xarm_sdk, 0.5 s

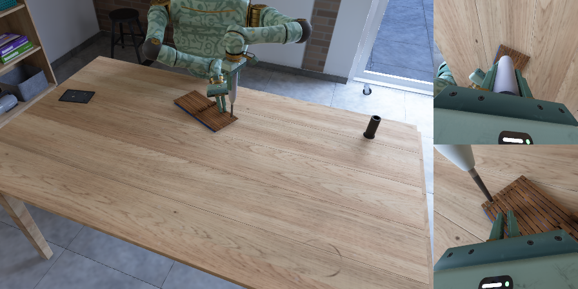R 478 126 29, 70 31 -64, 41 -91 0, 9. L 515 172 194, -1 0 -100, 88 -47 0, 36. Base. Camera 1688 298 948, -72 -12 -68, -17 99 1
right.set_servo_cartesian([477.7, 126.0, 29.4, 179.8, -50.4, 24.2])
right.set_gripper_position(72)
left.set_servo_cartesian([515.3, 172.5, 193.8, -179.8, 0.2, 61.8])
left.set_gripper_position(278)
base.move(0.0, 0.0, 0.0)

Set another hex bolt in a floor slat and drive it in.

right.set_servo_cartesian([477.5, 125.8, 29.7, 179.8, -50.4, 24.2])
right.set_gripper_position(75)
left.set_servo_cartesian([514.9, 172.3, 190.6, -179.7, 0.2, 61.8])
left.set_gripper_position(201)
base.move(0.0, -0.1, 0.0)
